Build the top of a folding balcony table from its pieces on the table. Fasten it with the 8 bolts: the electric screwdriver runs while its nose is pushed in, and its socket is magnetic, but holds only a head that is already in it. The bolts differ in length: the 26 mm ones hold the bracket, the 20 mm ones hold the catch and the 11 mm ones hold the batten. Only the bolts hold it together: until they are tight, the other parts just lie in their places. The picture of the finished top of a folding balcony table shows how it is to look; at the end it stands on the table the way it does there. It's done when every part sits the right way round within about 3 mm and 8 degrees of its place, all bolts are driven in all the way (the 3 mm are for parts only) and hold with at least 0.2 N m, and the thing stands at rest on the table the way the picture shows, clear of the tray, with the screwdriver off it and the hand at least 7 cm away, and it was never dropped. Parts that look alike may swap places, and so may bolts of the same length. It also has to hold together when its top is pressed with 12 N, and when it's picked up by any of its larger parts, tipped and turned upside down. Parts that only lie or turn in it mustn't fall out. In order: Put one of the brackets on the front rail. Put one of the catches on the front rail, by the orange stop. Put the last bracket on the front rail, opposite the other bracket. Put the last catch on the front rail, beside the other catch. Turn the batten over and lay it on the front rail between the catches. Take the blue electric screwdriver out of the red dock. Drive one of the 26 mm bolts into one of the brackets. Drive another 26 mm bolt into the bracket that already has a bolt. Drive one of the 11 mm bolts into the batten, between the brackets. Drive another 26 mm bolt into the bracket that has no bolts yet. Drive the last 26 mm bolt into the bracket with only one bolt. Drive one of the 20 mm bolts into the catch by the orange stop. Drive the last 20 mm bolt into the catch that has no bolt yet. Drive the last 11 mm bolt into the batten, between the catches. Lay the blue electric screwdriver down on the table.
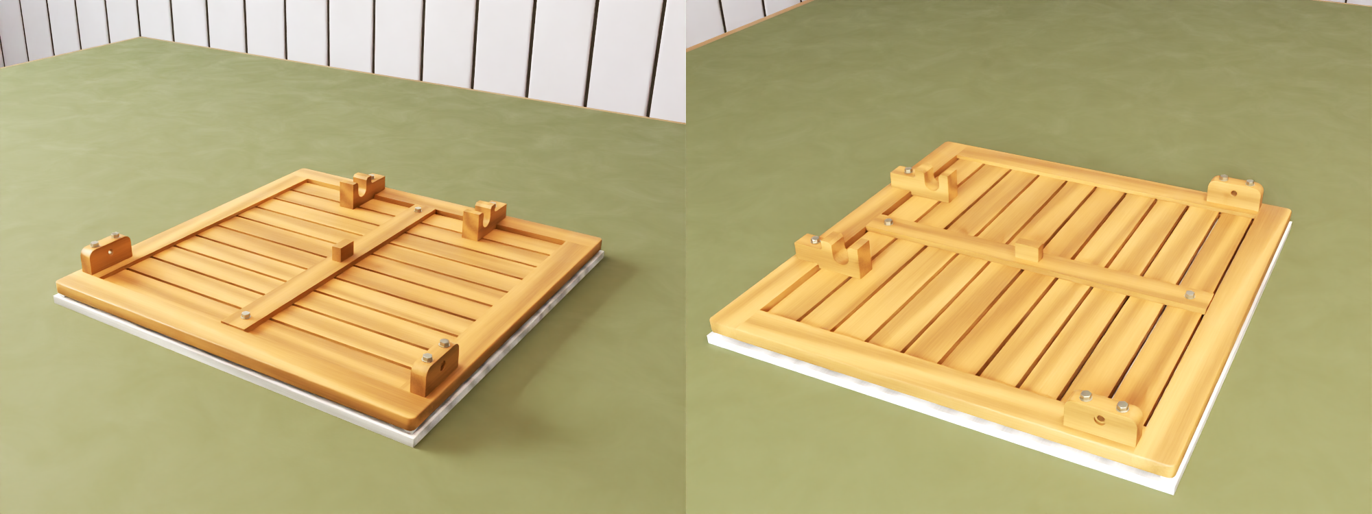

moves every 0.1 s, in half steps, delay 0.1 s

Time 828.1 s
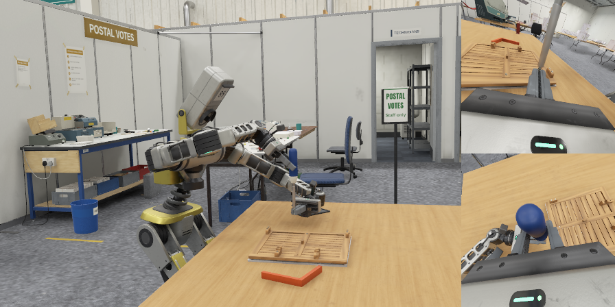C507 R559571705568569476467499406033e479538661 L556613705444505417417500556002e553596813

R500506502
R498506500
R498508500
R498510500 L500496500
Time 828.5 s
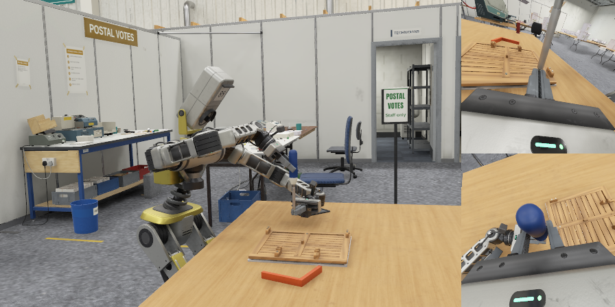C507 R559572705569568476467499406033e479539661 L556614705444506417417499556002e553596813

R498510502
R498510500
R498510500
L500494500498502502500
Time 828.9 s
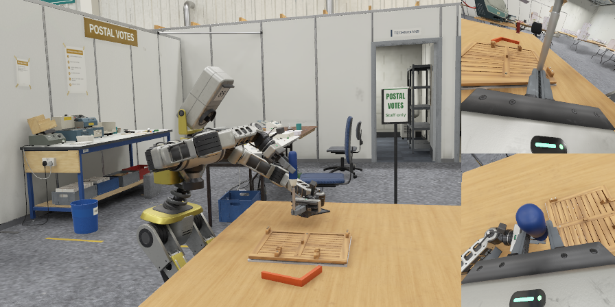C507 R558573705569568476467500406033e479540660 L556614706444506417417500556002e553596813

L500494500
hold
hold
R500502500
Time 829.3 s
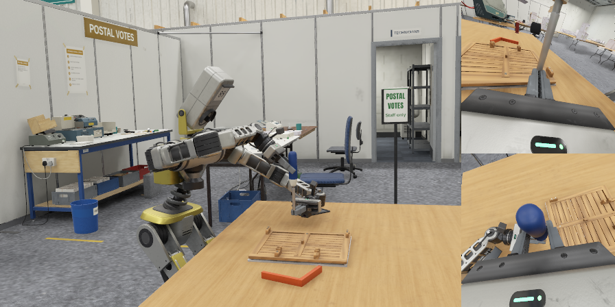C507 R558573705569568476467499405033e479540660 L556614706443505418418500557003e554596813

R500500500
R500498500
hold
R500500500
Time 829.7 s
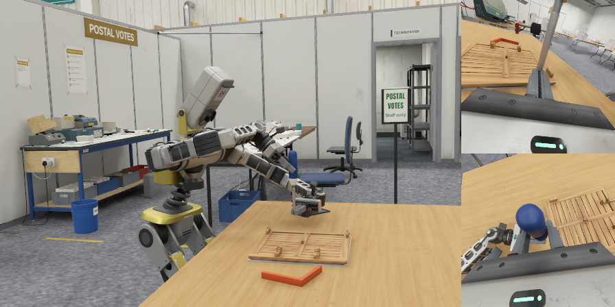C507 R558572705569568476467499406033e479539660 L556613705443505418418500557002e554596813

hold
hold
hold
hold
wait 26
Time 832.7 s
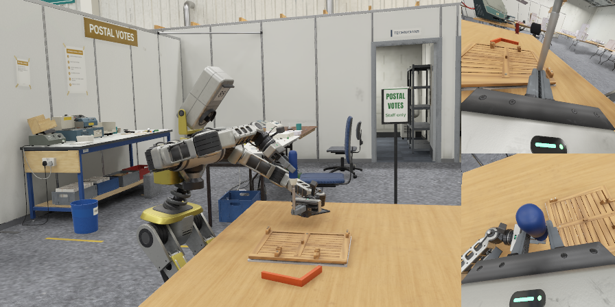C507 R558572705569568476467500406033e479539660 L556613706443505418418500557002e553596813

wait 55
L500498500500498500514
L500498500500498500510
hold
R500496500 L500504500500500500500
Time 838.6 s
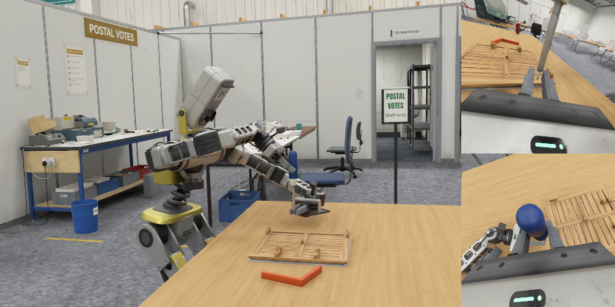C507 R558573705568569476467499405033e479540660 L556613705444505418417500556016e554596813

hold
hold
L500500500500500500508
hold
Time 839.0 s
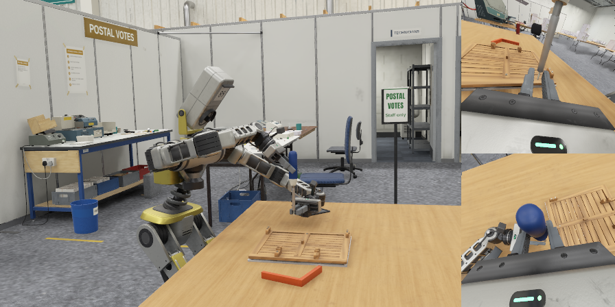C507 R558573705569569476467499406033e479539660 L556613705444505418417500556012e553596813

L500500502
R500496500 L501500504
R500492500 L505500507
R500486502 L509500514500502500500
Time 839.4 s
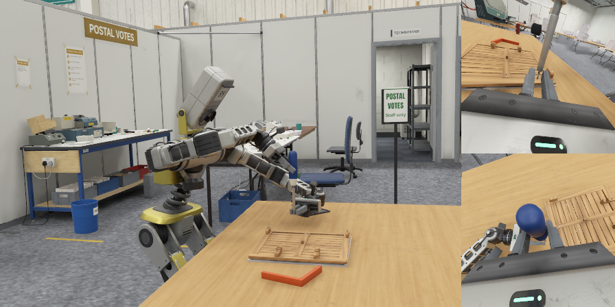C507 R558573705568569476467499406033e479539660 L556613706444505418417500556014e553596813

R500482498 L514500523500502498503
R501478486500502498500 L516500532503502496500
R500480467500506498500 L517502540507502493497
R501484441500510498500 L517502546513504486500
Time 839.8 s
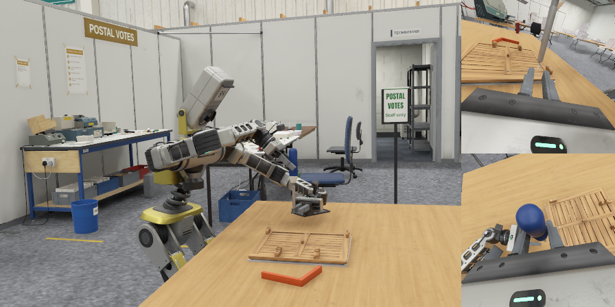C507 R559569704569569476467500406033e478538660 L559613710443506418418500557017e554595816

R502490419500514500500 L518502554518506481500
R503492403500518500500 L521502561523508476497
R504496397500518500500 L522502565525508474500
R508498396500518500500 L523504570527508475500
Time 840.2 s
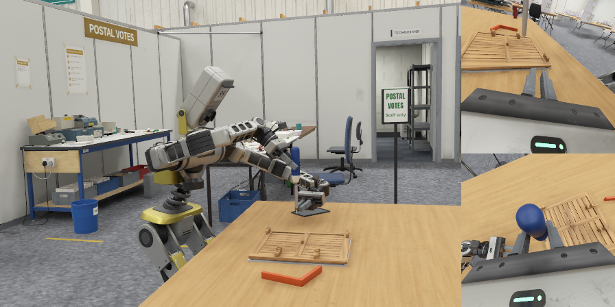C507 R559567686566568468456500410033e470539654 L564614723442527423421504561011e556585826

R510502394500520500500 L525504570528508473500
R509502394500520500500 L525506568528508473500
R507504393498518498500 L526510566525508474500
R505506391498518498500 L523512568525508474500e499462526
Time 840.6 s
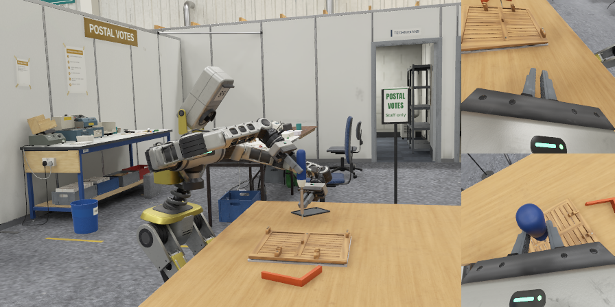C507 R561568663560569460444500417033e465541650 L569615738446552434425506566011e556576833

R505510389500520500500 L525510570526510472500
R508510387500520500500 L529508573528510473500
R507510389500518500500 L529508571527508475500
R502510394500518500500 L529506569525508474500
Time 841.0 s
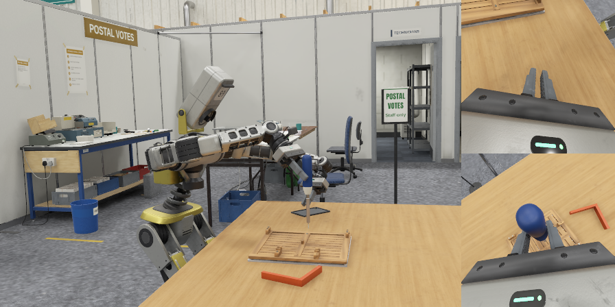C507 R563570639554569451433500426033e464544648 L575617753455573450431507572011e555569838

R500512404498518498500 L527508569526508472500
R502518417498516498500 L527510570528508473500
R504522436500512500500 L529510573527508475500
R504524460500506500500 L529508573525508474500
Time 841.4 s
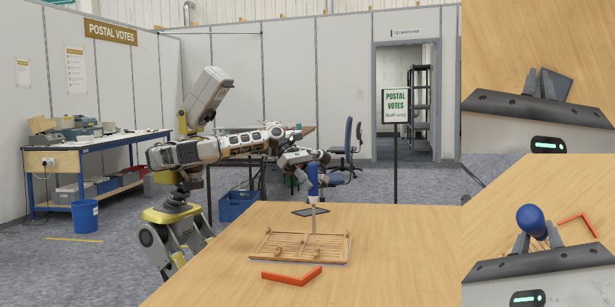C507 R563574619548568445425501434033e466546649 L581619768469589468437506577011e553566843

R502524480500504500500 L529510573526508472500
R501516494 L529512573528508473500
R502508500 L527514570527508475500
L526516564523506476500
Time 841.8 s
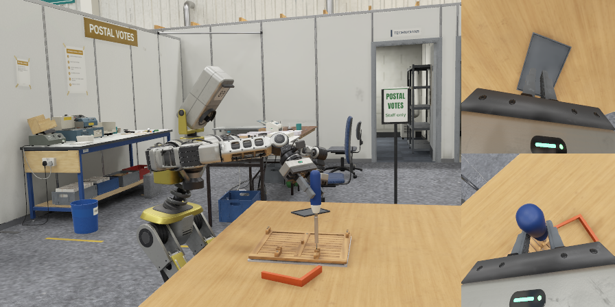C507 R563578615546569444423500437033e466548649 L587621781484597485441503581011e551564847

R500500502 L524520554518506479500
L515524540515504487500
L507522526510502492500
L502518511
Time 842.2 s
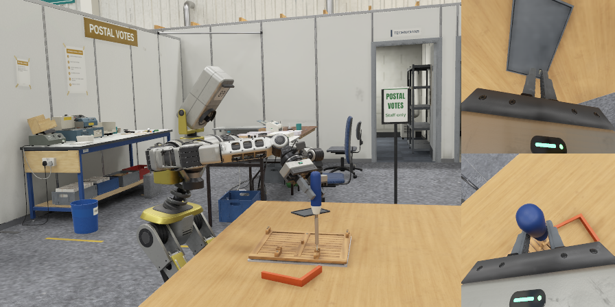C507 R564579615546569444423500436033e466548649 L592626793498600500445499584011e548563851

L502512502
L500506498
hold
hold
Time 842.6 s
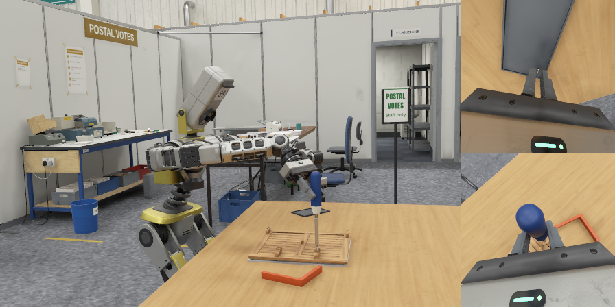C507 R564579615546569444423500436033e466548649 L592628794499600501445499584011e548563851

hold
hold
hold
hold
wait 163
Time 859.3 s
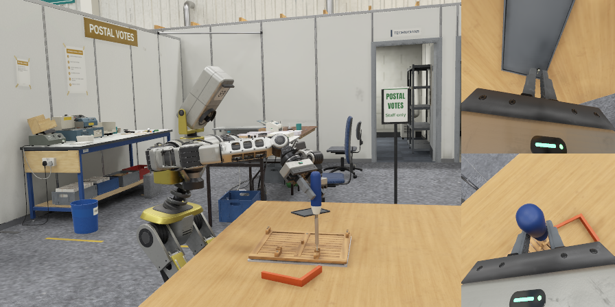C507 R564579615546569444423500436033e466548649 L592628794499600501445499584011e548563851

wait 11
L498502500
R498500502 L498506502500498500500
R498502502 L498508502
R498504500 L500510500500498500500
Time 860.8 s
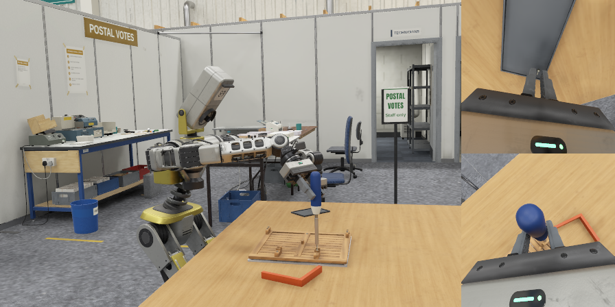C507 R563579615547569444423501436033e466548649 L592628794499600501445499583011e548564851

R498506500 L500512500500498498500
R496506499 L500514500
R496504501 L498510500498498500500
R498502502 L498508500
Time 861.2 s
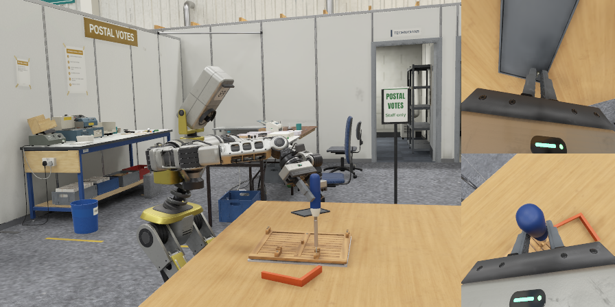C507 R563581615547569444423501436033e465549648 L591631794500600500443500582011e548564851

R500502500 L500506502500500500500
R500502498
hold
R500500502 L500500500500500500497
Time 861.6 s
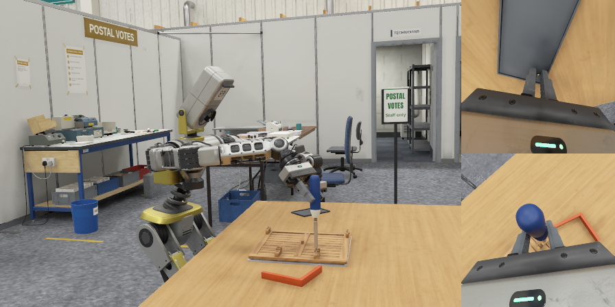C507 R563582615547569444423501436033e466549648 L591632794500600500443500582011e548564851

R500502502
R500504500 L500500500500500500497
R500504500 L500496500
R500506500 L498492498
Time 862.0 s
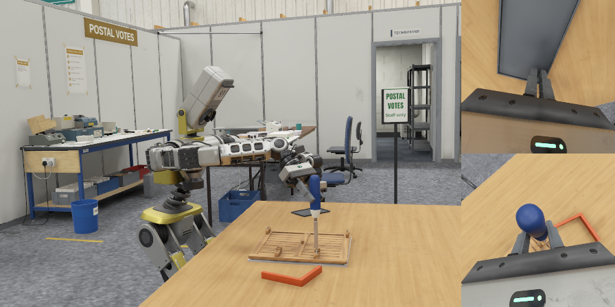C507 R563582615547568444423500436033e466549648 L591632794500600501443500582006e548564851

L497488493
L496490489
L495496485
L497504485
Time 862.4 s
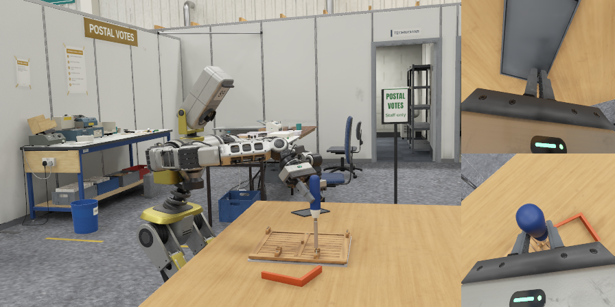C507 R563582615547568444423500436033e466550648 L591630793500600500443500582006e548564850

L498510489
L497512495
L498508500
L500504500
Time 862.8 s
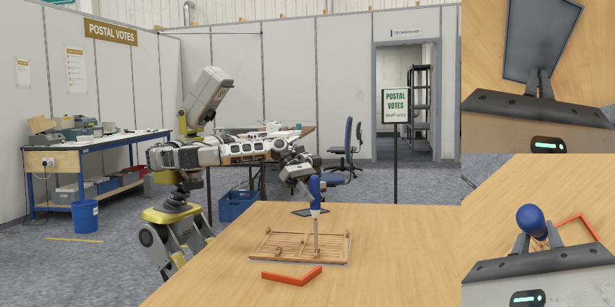C507 R563582615547568444423500436033e466550648 L590632791500600500443500582006e549565849

hold
L500500500500500500504
hold
hold
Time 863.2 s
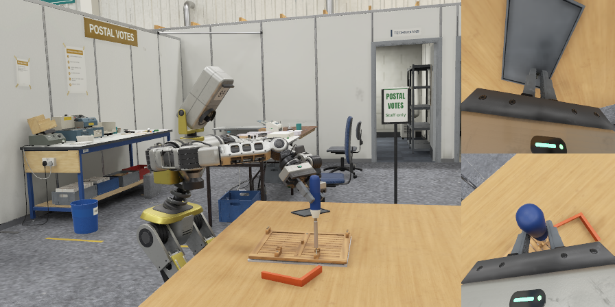C507 R563582615547568444423500436033e466550648 L590632791500600500443500582010e549565849

L500498500
L500494502
L504490503
L507488505
L511488506
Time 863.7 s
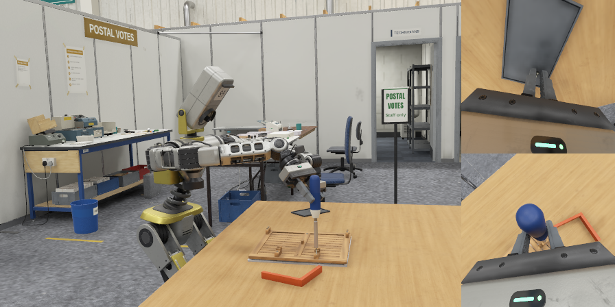C507 R563582615547568444423500436033e466550648 L590631791500600500443500582010e549565849

L511488504
L509492504
L507496503
hold
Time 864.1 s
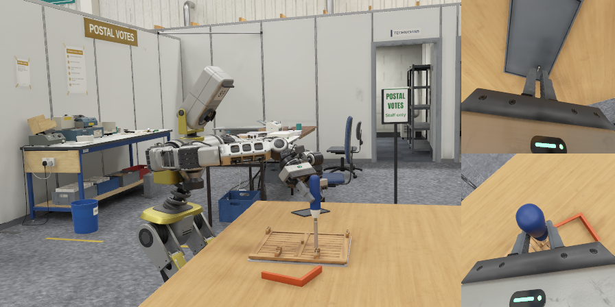C507 R563582615547568444423500436033e466550648 L592629792500600500443500582010e549564849

hold
L500500500
hold
hold
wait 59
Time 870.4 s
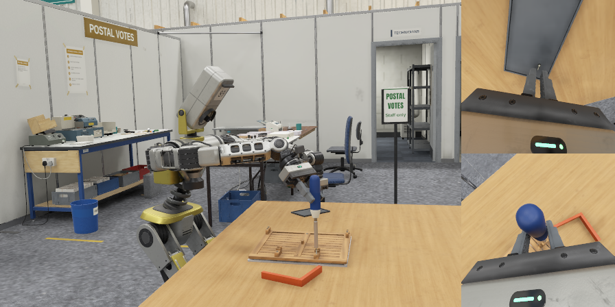C507 R563582615547568444423500436033e466550648 L593628793500600500443500582010e549564849

hold
hold
hold
hold
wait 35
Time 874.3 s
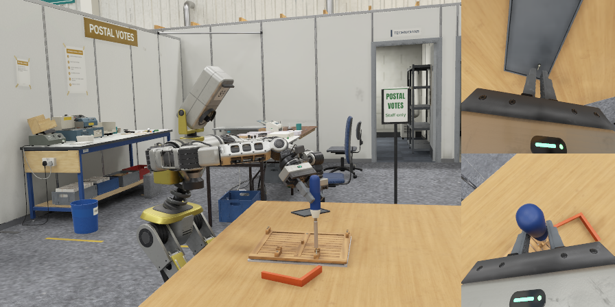C507 R563582615547568444423500436033e466550648 L593628793500600500443500582010e549564849

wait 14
R500504500
hold
R500502500 L500502500
R500498500 L500506500500498500500
R500496500 L500510500
R500494500 L500510500
R500492502 L500510500
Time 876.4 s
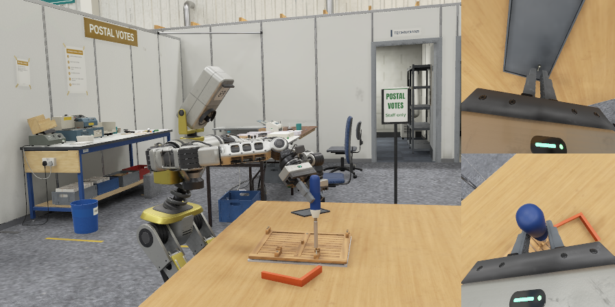C507 R563582615546569444423500436033e466549648 L593630793500600500443500582010e549564849

L500510500
R500498500 L500510500
R500502498
R500504498 L500502500
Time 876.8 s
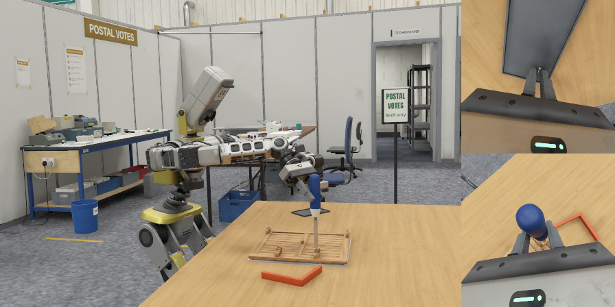C507 R563582615546569444423501436033e466549648 L593632793500600500443500582010e549565849

R500502500
R500502502 L500502500500500500497
R500504502 L500502500500500500508
L500500500500500500497
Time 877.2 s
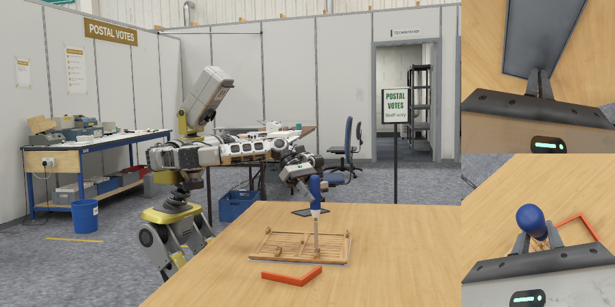C507 R563582615547568444423500436033e466549648 L593632793500600500443500582007e549565849

L500500500500500500497
R500506500
L500500500500500500497
hold
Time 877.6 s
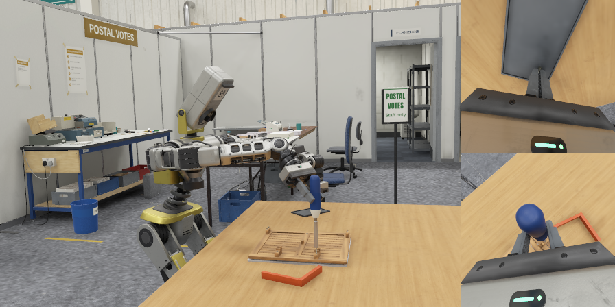C507 R563582615547568444423500436033e466549648 L593632793500600500443500582002e549565849

hold
L500500500500500500508
hold
hold
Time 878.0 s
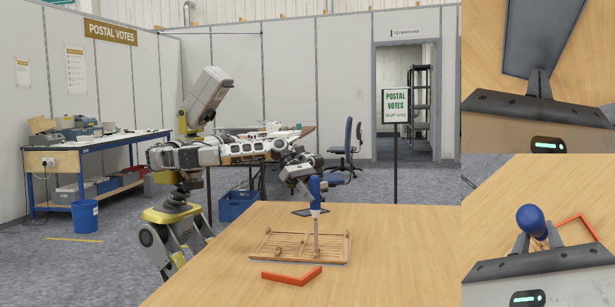C507 R563582615547568444423500436033e466550648 L593632793500600500443500582002e549565849

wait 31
R500504500
L500498498
R500502500 L500494498
R500500500 L500488498
R500496500 L500484498
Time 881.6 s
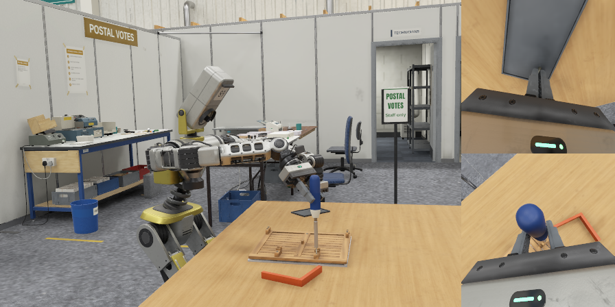C507 R563582615547568444423500436033e466549648 L593631792500600500443500582002e549565849

R500494500 L495480493497500504500e502488500
R500492500 L491478482495498507500
L484478466488496512500
R500496502 L477480453482496517500
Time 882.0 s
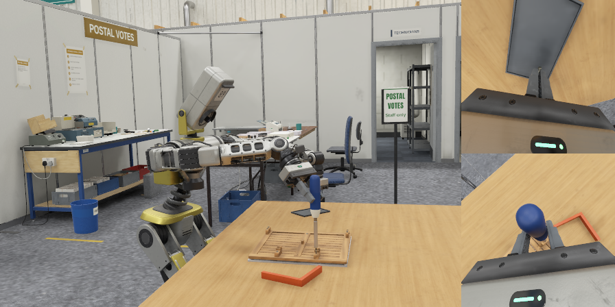C507 R563582615546569444423500437033e466550648 L592627791498600498442500582002e550563849

R500500502 L471482439477494522500
R500502500 L467484430475494524500
R500502500 L466484426473492525500
R500504500 L466486426472492527500
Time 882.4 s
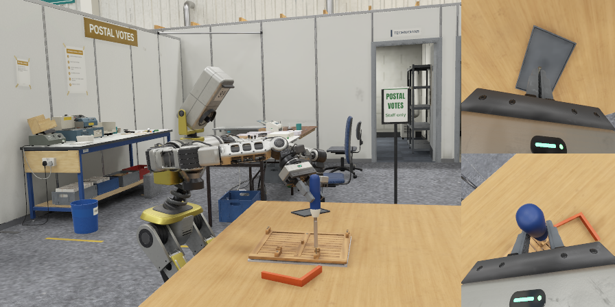C507 R563582615546569444423501436033e466550648 L586623778484597483439503579002e552564846

R500504500 L466486424472492527500
R500504500 L466488422475492526500
L468486422473492525500
L468486424473494525500
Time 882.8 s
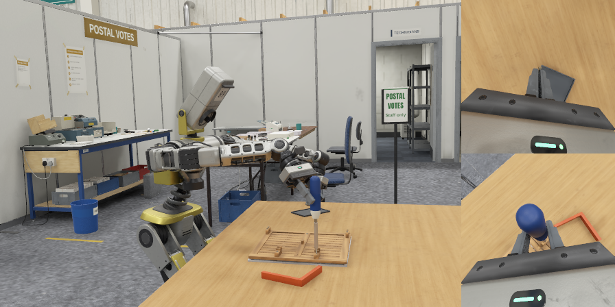C507 R563583615547569444423500436033e466550648 L579621762467587464433506574002e555567841

L470488425473494525500
L470488423473492525500
L470488423473492525500
L470488423473492525500e506524469
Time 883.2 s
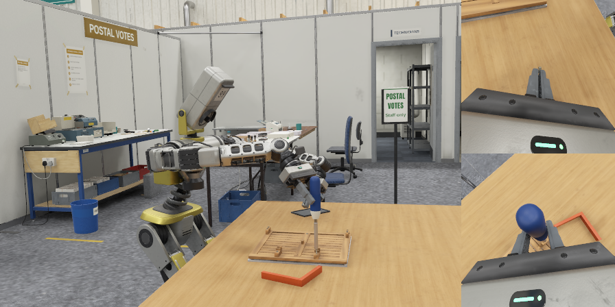C507 R563583615546569444423500436033e466550648 L571618744453568444428507569002e557574833

L468490422472492527500
R498500500 L468490422473492525500
L470492425473492525500
L473492428475492526500
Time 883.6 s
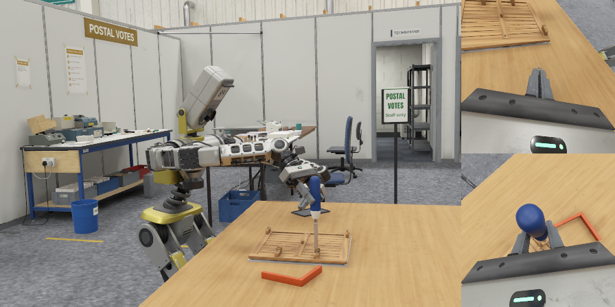C507 R563583615547569444423500436033e466550648 L565616729446548431424506564002e557579828

L475492430475492526500
L475492432473492525500
L477494440475492522500
L481494451480494519500
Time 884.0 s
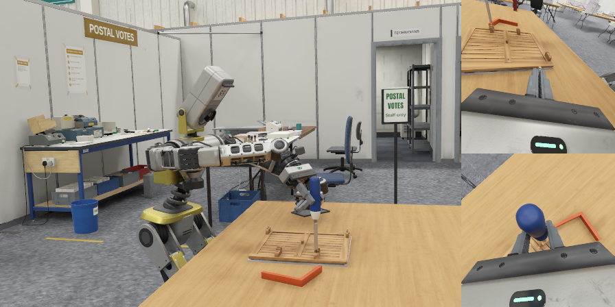C507 R563583615547569444423501436033e465550648 L560614714443523421419503559002e556589819

L488494467488496512500
L492498480493498507500
hold
hold
